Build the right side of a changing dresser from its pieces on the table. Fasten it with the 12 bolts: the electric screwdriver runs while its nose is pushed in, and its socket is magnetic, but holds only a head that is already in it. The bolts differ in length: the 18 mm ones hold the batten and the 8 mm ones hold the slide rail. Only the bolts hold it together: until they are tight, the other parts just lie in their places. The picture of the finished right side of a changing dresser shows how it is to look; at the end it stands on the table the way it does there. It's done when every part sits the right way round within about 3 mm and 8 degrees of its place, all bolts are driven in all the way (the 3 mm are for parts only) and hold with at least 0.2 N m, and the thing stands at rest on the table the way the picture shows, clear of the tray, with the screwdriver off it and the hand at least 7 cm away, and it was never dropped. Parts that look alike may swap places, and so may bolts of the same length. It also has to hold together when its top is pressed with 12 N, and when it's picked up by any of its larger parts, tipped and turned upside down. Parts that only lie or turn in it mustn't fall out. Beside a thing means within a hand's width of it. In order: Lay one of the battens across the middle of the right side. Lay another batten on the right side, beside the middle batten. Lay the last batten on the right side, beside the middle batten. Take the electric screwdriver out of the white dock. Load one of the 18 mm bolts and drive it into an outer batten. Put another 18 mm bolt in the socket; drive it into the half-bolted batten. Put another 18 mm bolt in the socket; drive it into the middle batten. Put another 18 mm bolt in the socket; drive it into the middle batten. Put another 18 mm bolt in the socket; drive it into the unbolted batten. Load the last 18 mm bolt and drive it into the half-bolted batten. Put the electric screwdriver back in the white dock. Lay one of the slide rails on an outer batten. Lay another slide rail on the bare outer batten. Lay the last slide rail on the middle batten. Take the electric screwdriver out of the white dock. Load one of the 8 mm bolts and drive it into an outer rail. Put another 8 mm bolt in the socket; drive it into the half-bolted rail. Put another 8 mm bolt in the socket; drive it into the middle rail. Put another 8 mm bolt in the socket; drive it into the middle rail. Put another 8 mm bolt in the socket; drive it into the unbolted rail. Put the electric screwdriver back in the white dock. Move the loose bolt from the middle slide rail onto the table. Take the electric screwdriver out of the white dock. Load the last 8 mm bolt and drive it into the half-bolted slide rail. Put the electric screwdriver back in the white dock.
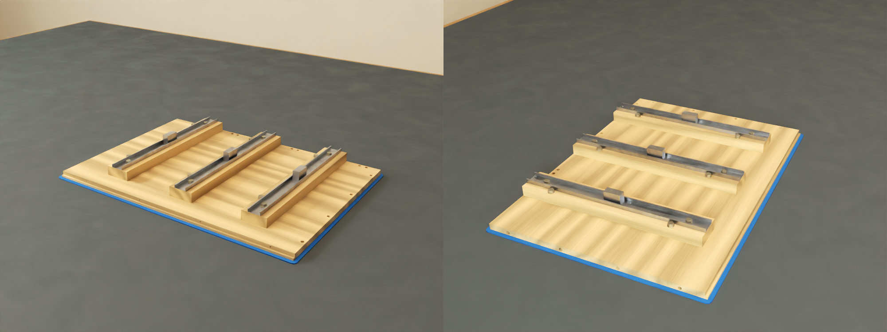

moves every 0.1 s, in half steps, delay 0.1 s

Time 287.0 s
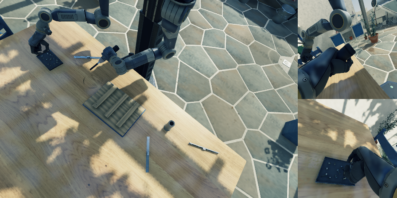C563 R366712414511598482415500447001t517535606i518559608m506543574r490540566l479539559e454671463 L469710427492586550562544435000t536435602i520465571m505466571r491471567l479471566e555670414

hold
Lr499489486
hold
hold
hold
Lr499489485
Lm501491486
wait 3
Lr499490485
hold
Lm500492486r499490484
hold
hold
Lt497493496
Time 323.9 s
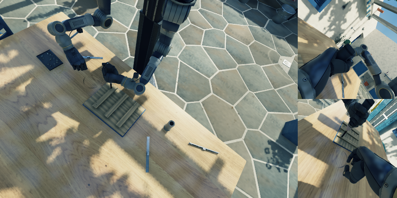C563 R430703390499600500569500428001t517535606i519559608m507544574r490540566l479539559e456671463 L467677382451495587586514550000t536435601i520465571m505466571r491471567l479472566e549670417

hold
L502506499
hold
hold
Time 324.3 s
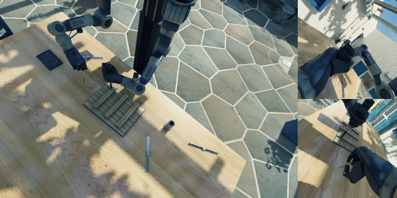C563 R430703390499600500569500428001t517535606i519559608m507544574r490540566l479539559e456671463 L467678382451495587586514550000t536435601i520465571m505466571r491471567l479472566e549670417

L502506499
hold
hold
hold
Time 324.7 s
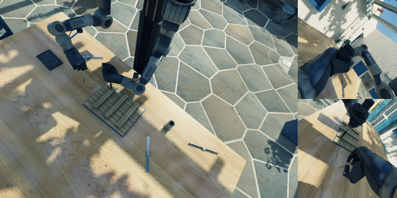C563 R430703390499600500569500428001t517535606i519559608m507544574r490540566l479539559e456671463 L467678382451495587586514550000t536435601i520465571m505466571r491471567l479472566e549670417

L504506499
hold
L502506499
hold
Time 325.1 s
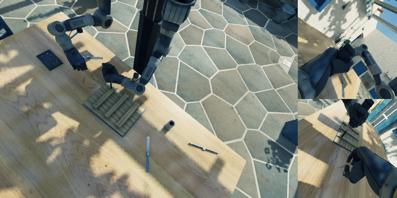C563 R430703390499600500569500428001t517535606i519559608m507544574r490540566l479539559e456671463 L467678382451495587586514550000t536435601i520465571m505466571r491471567l479472566e549670417

hold
L502506499r499488488
Lt498494497
L502506499
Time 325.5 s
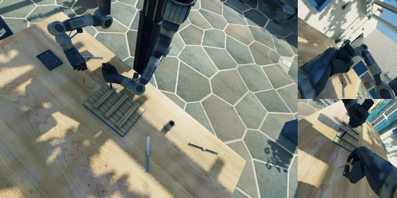C563 R430703390499600500569500428001t517535606i519559608m507544574r490540566l479539559e456671463 L467678382451495587586514550000t536435601i520465571m505466571r491471567l479472566e549670417

hold
L502506499
hold
L502506499
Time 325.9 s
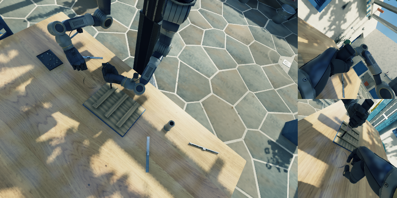C563 R430703390499600500569500428001t517535606i519559608m507544574r490540566l479539559e456671463 L467678382451495587586514550000t537435602i520464571m505466571r491471567l479472566e549670417

hold
L502508499
hold
hold
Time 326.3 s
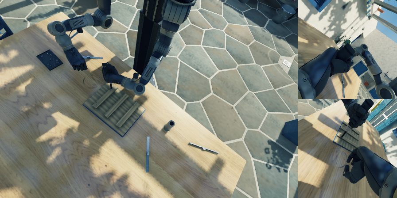C563 R430703390499600500569500428001t517535606i519559608m507544574r490540566l479539559e456671463 L467678382451495587586514550000t537435602i520464571m506466571r491471567l479472566e549670417

Lt497494496
hold
hold
Lr498488488
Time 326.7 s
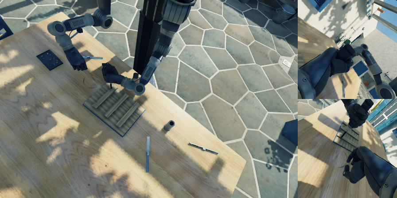C563 R430703390499600500569500428001t517535606i519559608m507544574r490540566l479539559e456671463 L467678382451495587586514550000t536435602i520464571m506466571r491471567l479472566e549670417

hold
hold
hold
L504506499l499488480
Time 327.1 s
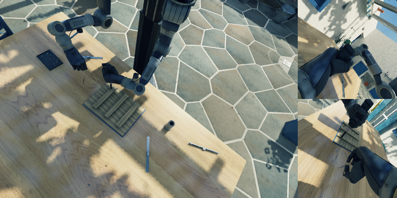C563 R430703390499600500569500428001t517535606i519559608m507544574r490540566l479539559e456671463 L467679382450495587586514550000t536435602i520464571m505466571r491471567l479472566e549670417

hold
L502506499
hold
L502506499
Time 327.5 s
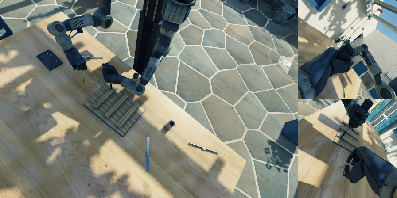C563 R430703390499600500569500428001t517535606i519559608m507544574r490540566l479539559e456671463 L467679382451494587586514550000t536435602i520464571m505466571r491471567l479472566e549670417

hold
L502506499
hold
L502506499
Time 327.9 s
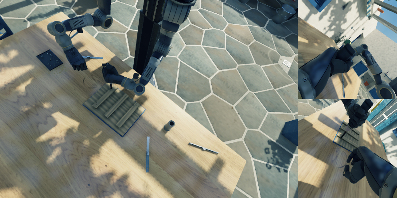C563 R430703390499600500569500428001t517535606i519559608m507544574r490540566l479539559e456671463 L467679382451495587586514550000t536435602i520464571m505466571r491471567l479472566e549670417

hold
hold
Lt498495497
hold
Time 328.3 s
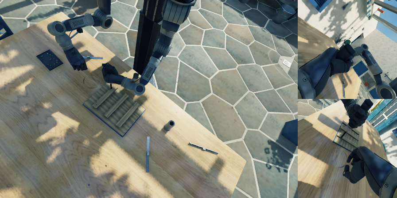C563 R430703390499600500569500428001t517535606i519559608m507544574r490540566l479539559e456671463 L467679382450495587585514550000t536435602i520464571m505466571r491470567l479472566e549670417

hold
hold
hold
hold
hold
Li501492484l499488479
hold
hold
Lr499488488
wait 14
Li502492485
hold
Lr498488487
hold
hold
hold
hold
hold
Lr498488488
hold
hold
hold
hold
hold
hold
Lt497494497
Lr499488488
hold
hold
hold
hold
hold
hold
hold
hold
hold
hold
hold
Lr498488488
hold
Lt498494496
hold
hold
hold
hold
hold
hold
hold
hold
hold
hold
hold
Lt498495497
hold
hold
Lr499488488
Li501492484
hold
hold
hold
hold
hold
hold
hold
Lr498488488
hold
hold
hold
Lt497495497
hold
hold
Li502492485
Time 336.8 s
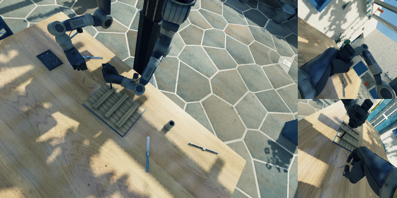C563 R430703390499600500569500428001t517535606i519559608m507544574r490540566l479539559e456671463 L467679382451495587586514550000t536435602i519464571m505466571r491471567l479472566e549670417

hold
hold
Ll500488479
hold
hold
hold
hold
Ll499488479
Lr499488488
hold
hold
hold
hold
hold
hold
Lt498494497
hold
Lr498488488
hold
hold
hold
hold
hold
Lt498494496
hold
hold
hold
hold
hold
hold
Ll498488479
hold
hold
Ll499488479
hold
hold
hold
Lr499488488
hold
Li502492484
hold
hold
hold
hold
Ll500488478
Lr498488488
hold
Lm499491486
Ll499488479
hold
hold
hold
hold
hold
hold
hold
Lm500491486
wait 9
Li501492485
hold
hold
Lt498495497
Lr499488488
hold
hold
hold
hold
hold
hold
hold
hold
Li502492485
Lt497495497r498488488l499488480
R500498500500502500500 Lm500492486
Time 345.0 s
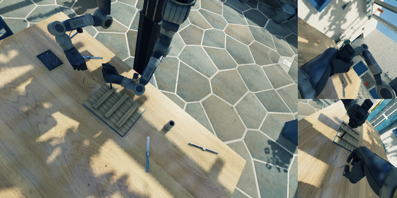C563 R430703390499600500569500428001t517535606i519559608m507544574r490540566l479539559e456671463 L467679382451495587586514550000t536435602i520464571m505466571r491471567l479472565e549670417

R492496503499508498500 L502504499
R484494508499516498500 L502502499
R471492515499528496500 L502500499
R458492519499542496500 L501496496504500501500
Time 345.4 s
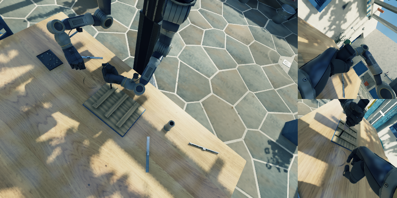C563 R428702391501600499562499422001t517535606i519559608m507544574r490540566l479539559e456671463 L467678382451495587586514550000t536435602i520464571m505466571r491471567l479472566e549670417

R452496521498552494500 L499494485510500498500
R447500523497558492500 L497494475518500498500
R444504527499558492500 L495494463524500496500
R442506527500558494500 L493496456530500494500
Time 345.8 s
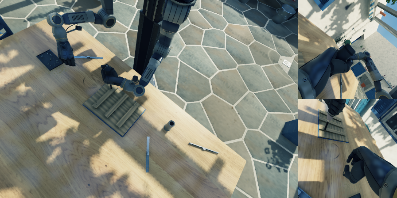C563 R416702395506600497526495403001t517535606i519559608m507544574r490540566l479539559e461672466 L467677378450487586586507551000t536435602i520464571m505466571r491471567l479472566e548670415

R442510527498558494500 L491498450533498492500
R442510527498558494500 L491500450533500492500
R442512527498558494500 L490502455530500494500t498495497
R442512527498558494500 L491502458528500494500
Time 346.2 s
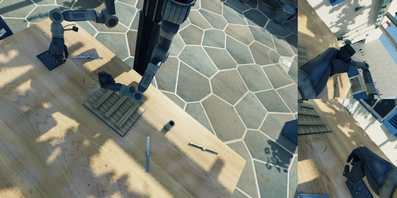C563 R403704401509599492481494402001t517535606i519559608m507544574r490540566l479539559e465672468 L464676366449469580586490550000t536435602i520464571m505466571r491471567l479472566e547671407

R442512527498558494500 L492496467519500495500
R442512527498558494500 L496484476512500498500r499488488
R442514527498558494500 L500472487
R446514528498558494500 L500460494
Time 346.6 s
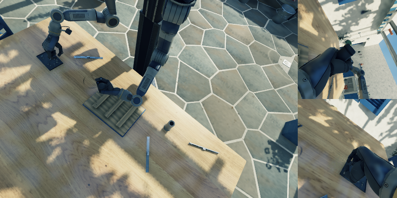C563 R389707407509599487440495420001t517535606i519559608m507544574r490540566l479539559e467672469 L462674359448459575585481548000t536435602i520464571m505466571r491471567l479472566e545672401

R449512525498556494500 L501446502494500502500
R451512524498556494500 L500436513487504505500
R454512521498552494500 L502432529476510509500
R460512519499544496500 L502436546465514515500
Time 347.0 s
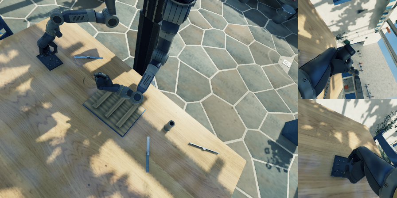C563 R378710412507598481412498453001t517535606i519559608m507544574r490540566l479539559e466672468 L462662360451463579587487547000t536435602i520464571m505466571r491471567l479472565e545672402

R471508515501530497500 L503454563456520518500
R483504511499516498500 L506474575449522523500
R493502505500508500500 L506498581447522523500
L507520585447524523500
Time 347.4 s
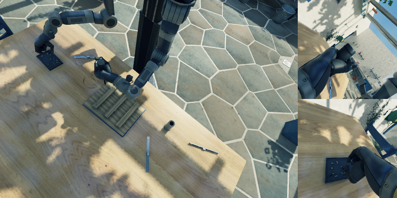C563 R372712415506598479404500472001t517535606i519559608m507544574r490540566l479539559e464672467 L463655375468487594593515534000t536435602i520464571m505466571r491471567l479472565e546672401

R503498501 L509536584449524523500
L508548582448522521500
L508554580448522521500
L506558576451520522500
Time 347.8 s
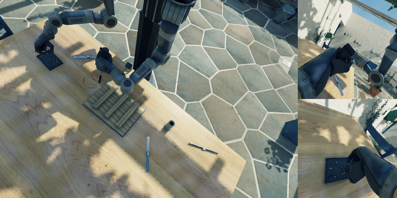C563 R372712414505598480404499472001t517535606i519559608m507544574r490540566l479539559e464672467 L465665394484521596592539506000t536435602i520464571m505466571r491471567l479472565e547672403

L505562573452520521500
L506564570450520520500
L509568565450520520500
L510572562452520521500
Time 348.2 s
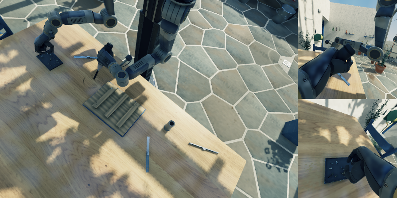C563 R372712415505598480404499472001t517535606i519559608m507544574r490540566l479539559e464672467 L467681410493553585583550476000t536435602i520464571m505466571r491471567l479472565e549671406

L507574561451520522500
L508576557451520522500e513496525
L508574550457518518500
L505568538465514515500
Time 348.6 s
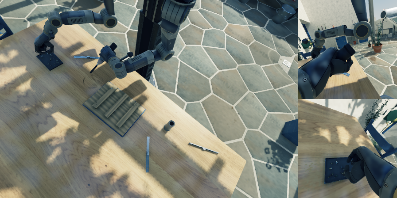C563 R372712415505598480404499472001t517535606i519559608m507544574r490540566l479539559e464672467 L468700422494578562569548446000t536435602i520464571m505466571r491471567l479472565e552670411

L505552526476510511500
L505530513488504507500
L504512505492500503500
hold
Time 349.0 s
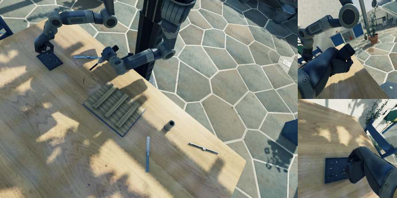C563 R372712415505598480404499472001t517535606i519559608m507544574r490540566l479539559e464672467 L469710427493586551562544435000t536435602i520464571m505466571r491471567l479472565e554670413

Lm501491486
hold
Lr498488488
L503498501499500503500
hold
Lm500491486
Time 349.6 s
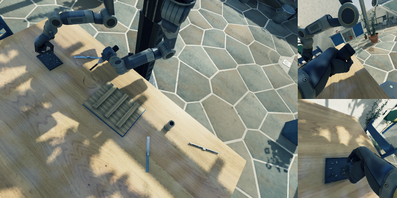C563 R372712415505598480404499472001t517535606i519559608m507544574r490540566l479539559e464672467 L469710426492586550562543435000t536435602i520464571m506466571r491471567l479472565e555670414

L502496499
hold
hold
hold
Lm499491486
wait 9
Lm500491486
hold
Lt498494497
hold
Lr499488489
hold
Li501492484
hold
Lr499488488
hold
Li502492484m501492486
hold
hold
hold
hold
hold
Lm500491486r498488488
hold
hold
hold
Lm499492486
hold
hold
Lt497495496
hold
hold
hold
R503502501
R503516501500502500500
R503532501500506500500 Lm500491486
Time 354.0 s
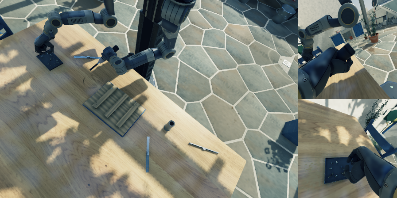C563 R372713415505598480404499472001t517535606i519559608m507544574r490540566l479539559e464672467 L469710427492586550562544435000t536434601i520464571m505466571r491471567l479472565e555670414

R503544501500508500500
R502548499500506500500 Lt498495498
R502540499
R502528499
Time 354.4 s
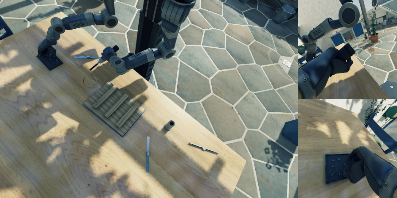C563 R372723415505598480403500477001t517535606i519559608m507544574r490540566l479539559e464672468 L469710427492586550562544435000t536435602i520464571m505466571r491471567l479472565e555670414

R501518502 Lt498495497
R500512500
R503510501
R503506501
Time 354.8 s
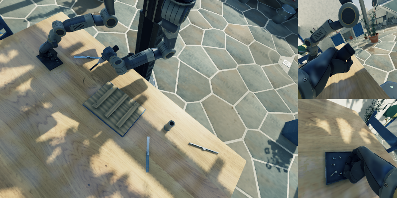C563 R371727415505598479403500477001t517535606i519559608m507544574r490540566l479539559e464672467 L469710427492586550562544435000t536435602i520464571m505466571r491471567l479472565e555670414

Rt500500501i499501500
hold
Lr499488488
Lm501492486
Ri500499501
Rt500504501i500496501
hold
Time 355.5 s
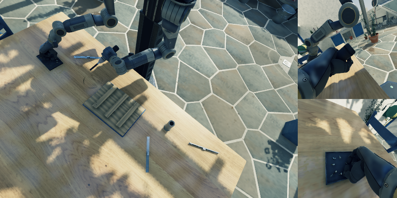C563 R371727415504598479403499477001t518535606i518559607m507544574r490540566l479539559e464672467 L469710427492586550562544435000t536435602i520464571m506466571r491471567l479472565e555670414

Ri501495500
Ri501495500
Li502492485m500491486
Ri500499500
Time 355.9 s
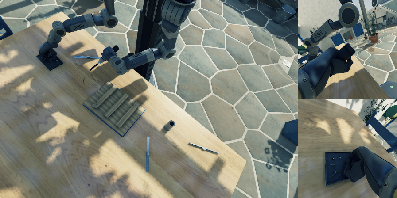C563 R371727414504598479403499477000t518539606i519554608m507544574r490540566l479539559e464672467 L469710427492586550562544435000t536435602i520464571m506466571r491471567l479472565e555670414

Rt500500499i500499499r500501499
R504504501t500502498i500497498m500500497r500500497l500501498 Ll499488481
R504500501l500500497 Lt498496498
R504496501m500500497r500500497 Lt498498499m499492486
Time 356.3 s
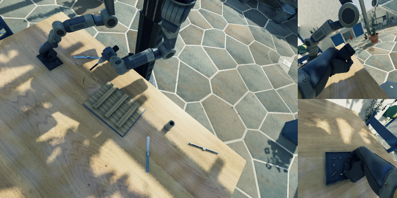C563 R371727414504598479403499477000t518539605i519552607m507544573r490540565l479539559e464672467 L469710427492586550562544435000t536435602i520464571m506466571r491471567l479472566e555670414

R503488501m500500497r500501498l500500498
R503482501t501503499r500501498 Lt498499499
R503480501t501504498i501496498m500500497r500501498l500501498
R503482501t501505498r500501498
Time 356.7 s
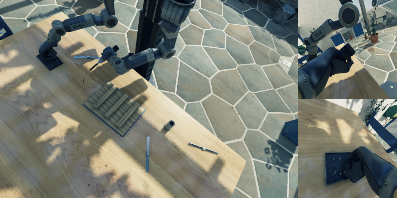C563 R371725414505598479403500477000t518539605i519552607m507544569r490541562l479539556e464672468 L469710427492586550562544435000t536436602i520464571m505466571r491471567l479472566e555670414

Ri501495498m500500497r500501498l500501498 Ll499488480
Rt501506497i501494497r500501498l500501498
Rt501507497m500501498r500501497 Lt498498500
Rt501508496i501493496m500501498l500501498
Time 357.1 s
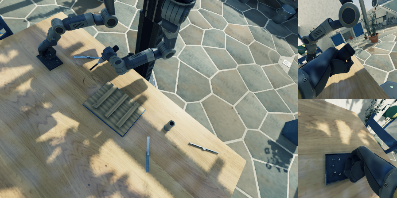C563 R372723415505598480403500477000t518539606i519552608m507544566r490542560l479540554e464672468 L469710427492586550562544435000t536436602i520465571m505466571r491471567l479472566e555670414

Rm500501498r499501498 Lr498488488
Lm500491486
Rm500500499r500501499l500500499
hold
Rr500500499
